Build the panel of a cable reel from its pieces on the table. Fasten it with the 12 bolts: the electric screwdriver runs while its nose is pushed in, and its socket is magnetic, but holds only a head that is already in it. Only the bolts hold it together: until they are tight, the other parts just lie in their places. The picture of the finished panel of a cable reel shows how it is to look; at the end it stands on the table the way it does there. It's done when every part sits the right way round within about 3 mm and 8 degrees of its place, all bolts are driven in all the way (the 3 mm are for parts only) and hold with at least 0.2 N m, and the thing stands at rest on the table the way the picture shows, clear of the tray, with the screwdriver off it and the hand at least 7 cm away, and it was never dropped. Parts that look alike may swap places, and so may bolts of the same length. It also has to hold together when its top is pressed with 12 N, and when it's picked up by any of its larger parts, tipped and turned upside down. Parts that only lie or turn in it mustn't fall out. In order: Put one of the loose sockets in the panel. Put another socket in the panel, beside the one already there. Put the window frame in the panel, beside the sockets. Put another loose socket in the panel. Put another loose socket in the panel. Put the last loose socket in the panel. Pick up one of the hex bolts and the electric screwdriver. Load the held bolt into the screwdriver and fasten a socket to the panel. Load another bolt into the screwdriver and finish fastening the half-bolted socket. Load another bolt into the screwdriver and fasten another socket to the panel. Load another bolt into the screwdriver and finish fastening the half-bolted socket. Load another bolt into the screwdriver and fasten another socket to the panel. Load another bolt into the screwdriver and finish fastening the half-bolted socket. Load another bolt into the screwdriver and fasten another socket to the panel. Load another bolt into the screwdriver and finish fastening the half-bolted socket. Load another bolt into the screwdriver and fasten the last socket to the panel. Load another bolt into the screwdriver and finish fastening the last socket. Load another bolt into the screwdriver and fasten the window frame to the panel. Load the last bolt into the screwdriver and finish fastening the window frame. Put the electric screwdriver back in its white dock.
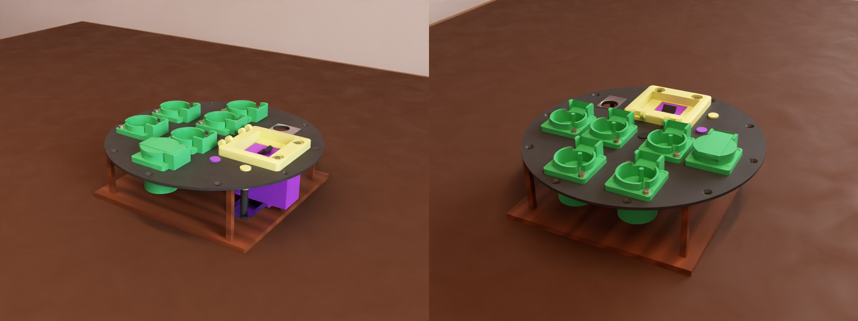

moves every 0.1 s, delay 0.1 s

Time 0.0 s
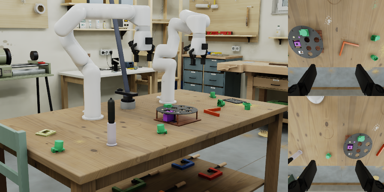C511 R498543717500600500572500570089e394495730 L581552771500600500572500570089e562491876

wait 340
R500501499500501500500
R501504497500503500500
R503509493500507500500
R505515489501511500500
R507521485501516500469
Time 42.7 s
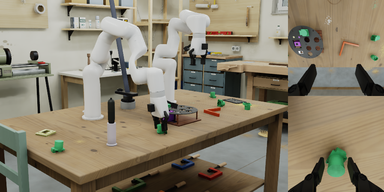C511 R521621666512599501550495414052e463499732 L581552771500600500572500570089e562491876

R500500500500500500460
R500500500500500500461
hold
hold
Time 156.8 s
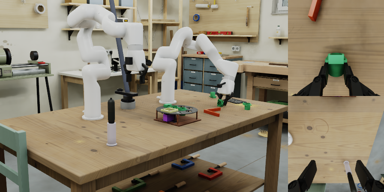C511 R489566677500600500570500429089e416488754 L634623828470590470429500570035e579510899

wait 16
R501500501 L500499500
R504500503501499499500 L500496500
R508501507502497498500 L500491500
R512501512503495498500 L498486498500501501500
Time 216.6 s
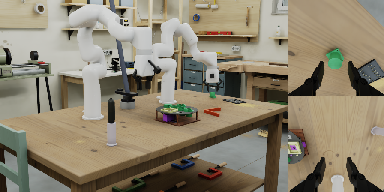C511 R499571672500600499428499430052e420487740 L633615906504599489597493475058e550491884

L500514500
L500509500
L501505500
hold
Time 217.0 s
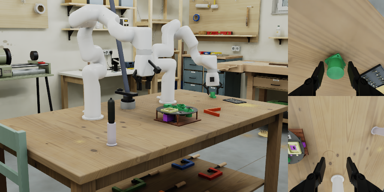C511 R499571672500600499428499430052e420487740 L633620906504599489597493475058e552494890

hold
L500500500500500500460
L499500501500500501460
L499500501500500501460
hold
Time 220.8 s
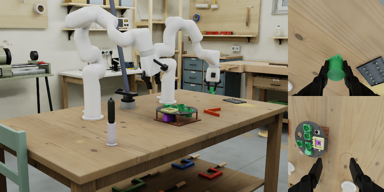C511 R514571693525596514440527424066e414487742 L628610896492600499599508486035e555488862

R527498539508493486500 L480490463510487515500
R527498538508494485500 L479488458509488516500e494512456
R526498538508494486500 L479487458508488517500
R526498538509493485500 L479487456507487518500
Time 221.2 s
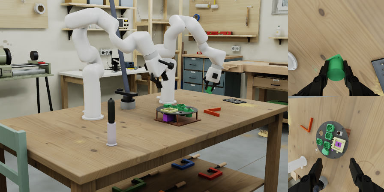C511 R526570710541587528456546423066e412488741 L619606879470595509595529506035e556493833

R526498537509493485500 L480488456506487519500
R527499537509494485500 L480487455505487519500
R527498537508494486500 L481487456505487519500
R527498537508494486500 L482488458504487519500
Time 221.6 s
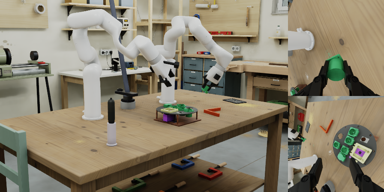C511 R538569726554572543475563426066e414487739 L610601859445583510582551527035e556497823

R527497537508494485500 L482489458503487519500
R525499536508494486500 L481489457502486519500
R523499534507494487500 L481489457501486519500
R520499530506495488500 L480487457500486520500
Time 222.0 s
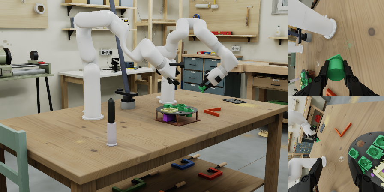C511 R549569741562555556495574433066e423487738 L602597841424564501558569544035e562501819

R516498523505496491500 L480486457499487519500
R511499515504497494500 L482485457498487519500
R507499510503498496500 L482485456497486519500
R502501504501500498500 L482486456496486519500
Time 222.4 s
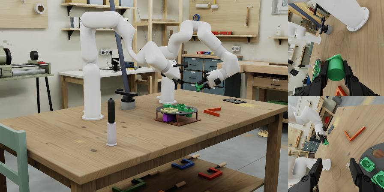C511 R555568751564544563508578438066e431487739 L593591822410541484528581551035e567505816

L482486457496487519500
L483487457495487518500
L483487457494486518500
R500500500 L482487456493486518500e500506493
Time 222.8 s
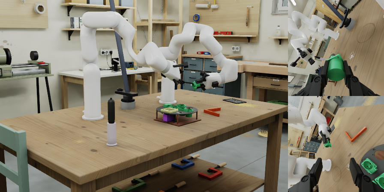C511 R555568751565543563509578438066e431487739 L585586803407514465495588548035e570509813

L482487456493486518500
L482487455492486517500
L484487457491486517500
L483487459490487516500
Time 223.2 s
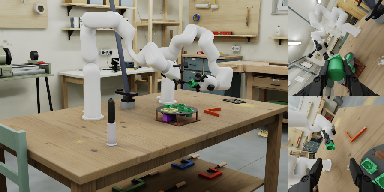C511 R555568751565543563509578438066e431487739 L577581784416486448465587535035e570511811

L483489461490487515500
L486490468492488512500e493502494
L489491475494491509500
L493493481495494506500
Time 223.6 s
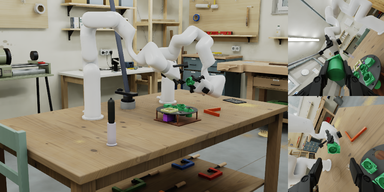C511 R555568751565543563509578438066e431487739 L571577769430463438443581516035e568513808

L497495488497496504500
L498497495
hold
hold
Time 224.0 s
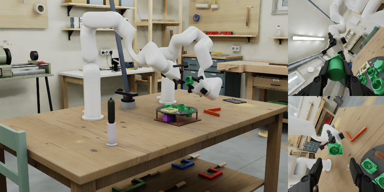C511 R555568751565543563509578438066e431487739 L569576765435458437439578510035e567513807

hold
hold
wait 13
R502501502
R505503504
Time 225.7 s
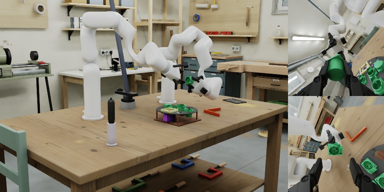C511 R555568751565543563509578438066e431487739 L569576765435458437439578510035e567512808

R509505508
R512506510
R513506512
R511507510
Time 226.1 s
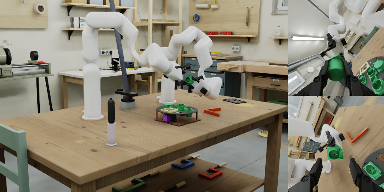C511 R560571755565543563509578438066e435487740 L569576765435458437439578510035e567512808

R509505509
R507503507
R506503506
R504502502
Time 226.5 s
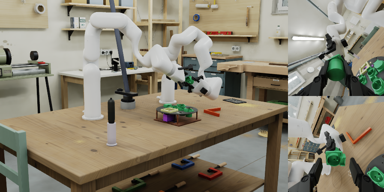C511 R563573758565543563509578438066e440488742 L569576765435458437439578510035e567512808

R502502501
hold
hold
R500499500500501500460
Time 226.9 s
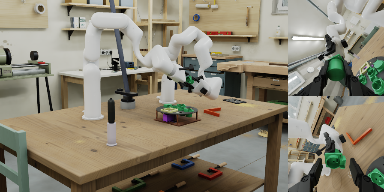C511 R564573759565543563509578438066e442489742 L569576765435458437439578510035e567512808

R500499500500501500460
R500500501500500500460
R500501500500500500460
R500500500500500500460
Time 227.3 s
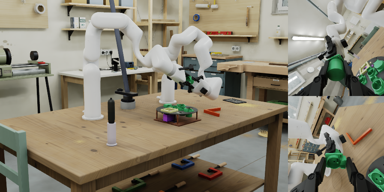C511 R564573759565543562508578438046e441489742 L569576765435458437439578510035e567512808

R500500500500500500490
R500500500500500500490
R500500500500500500490
hold
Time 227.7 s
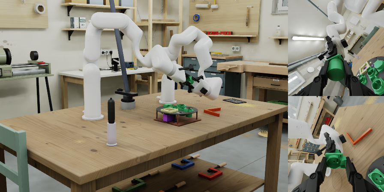C511 R564573759565543562508578438045e441489742 L569576765435458437439578510035e567512808

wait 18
L500500500500500500517
hold
hold
hold
hold
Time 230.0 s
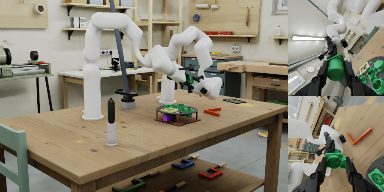C511 R564573759565543562508578438045e441489742 L569576765435458437439578510045e567512808

hold
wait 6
L501500501
L503501503
R500500499 L505503506
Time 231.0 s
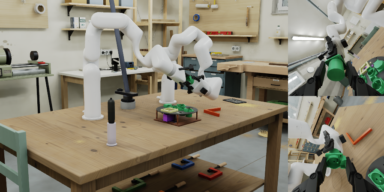C511 R564573759565543562508578438045e441489742 L569576765435458437439578510052e567512808

R499499498 L508506509
R497499496 L511507511499500500500
R496498495500500501500 L514509514499501499500
R495498494499501503500 L517509516498502497500e515516495
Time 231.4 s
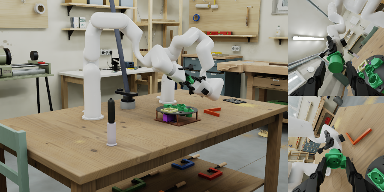C511 R564573758566543562508578438045e441488742 L573578769435458437439578510052e570515807

R496499491497503505500 L520510521497504493500
R497503490496504508500 L522510525495506489460
R499507490494505512500 L526511529492508485460
R501508490493506514500 L528511532490511481460e522516504
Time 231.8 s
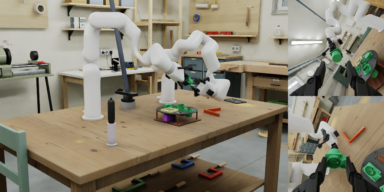C511 R562573755564550558500576435045e438488742 L581582777428462442447584509052e578522806

R503509490492507515500 L530511535489513478460
R502511490492507515500 L530510536489513478467
R503509491492507514500 L532511537489513477500
R503508490493507513500 L532511537489514476500
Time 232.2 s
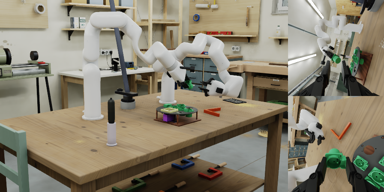C511 R562577750556568546478566429045e439488743 L593587792411478460476597501024e587527810

R502509492493507513500 L532511537488514476500
R502510491493507513500 L531511536488513477500
R502511491492507515500 L532512536489514476500e505496509
R502509489492507515500 L532512534489514476500
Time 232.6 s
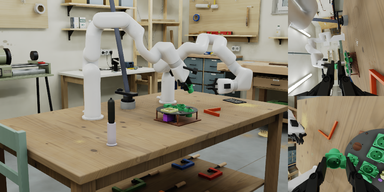C511 R564581746545583533458552426045e443489744 L607592808403505478508599486007e593526816

R502510489492507516500e518506509 L533512534489513476500
R502512489492508517500 L535511536489513476500
R502512489491508517500 L534510535489514476500
R502513489491508516500 L534510535489513476500
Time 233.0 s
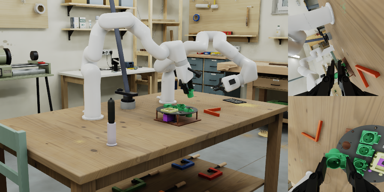C511 R565586742527595518440531426045e451491747 L621597823407536493536587466007e593523820

R501515492493506513500 L533511536489512477500
R501516494495504509500 L533512535489513476500
R501515497498502505500 L533512533489513476500e487482507
R500513500 L534511533489513475500
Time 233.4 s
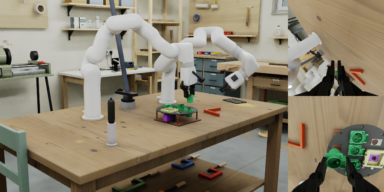C511 R565592738509599506429511430045e460496751 L636602839424565500554563444007e591516824

R499510500 L534510534489513475500
R500506499 L535508536489513475500
R500503499 L532509534489512476500
L531509532489512477500
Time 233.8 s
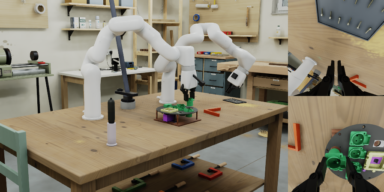C511 R565596737507600506428509431045e463498752 L650606853450587499558533426007e587509830

L526507527491510480500
L523506521493508483500
L516504514495505488500
L509503508497504493500
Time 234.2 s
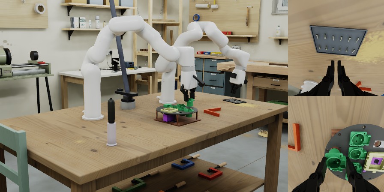C511 R565597737507600506429509431045e463498751 L662609866475597492552506415007e586505836

L504501504499502496500
hold
hold
hold
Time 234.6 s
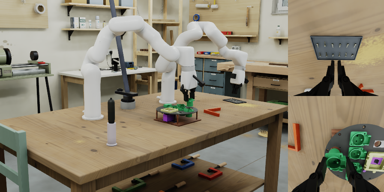C511 R565597737507600506429509431045e463498751 L664610868482598490549500413007e586504838

hold
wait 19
R500502500
R500504500
R500506500499500501500
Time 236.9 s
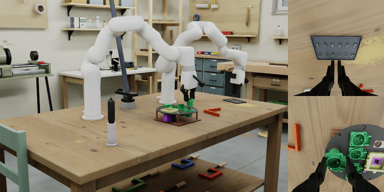C511 R565597737507600506429509431045e463498752 L664610868482598490549500413007e586504838

R500505500
R501504501
R500504500
hold
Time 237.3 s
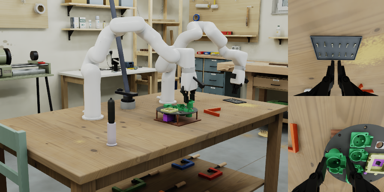C511 R565599738507600505428508431045e464499752 L664610868482598490549500413007e586504838

R499501498
R499501498
R498501498
R499501499499500501500
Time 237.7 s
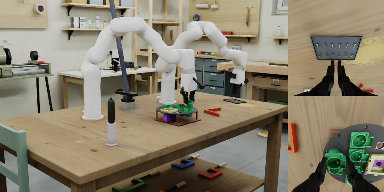C511 R565600737507600505429509431045e464499752 L664610868482598490549500413007e586504838

R500502499498500502500
R500503500497500503500
R500503500497500503500
R500503500497500503500
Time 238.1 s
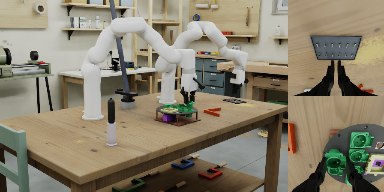C511 R565601738504600503428505430045e465499753 L664610868482598490549500413007e586504838

R501503500497500503500
R501504500497500503500
R501504501
R500504500499500501500
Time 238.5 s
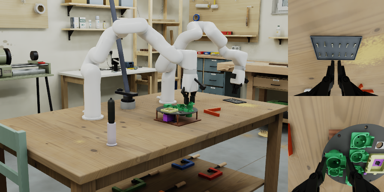C511 R566602738500600499428500430045e467501754 L664610868482598490549500413007e586504838

R500504500
R500506500
R500506500
R500505500
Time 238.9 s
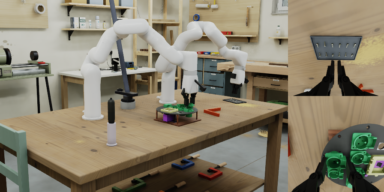C511 R566604738500600499428499430045e468502754 L664610868482598490549500413007e586504838

R500504500
R500505500
R500505500
R500505500
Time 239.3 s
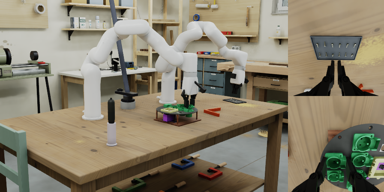C511 R566606738500600499428499430045e469503755 L664610868482598490549500413007e586504838

R500505500
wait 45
R500502500500500500514
R500502500500500500506
hold
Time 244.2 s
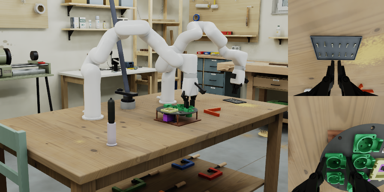C511 R566608738500600499428499430045e470503755 L664610868482598490549500413007e586504838

hold
hold
hold
hold
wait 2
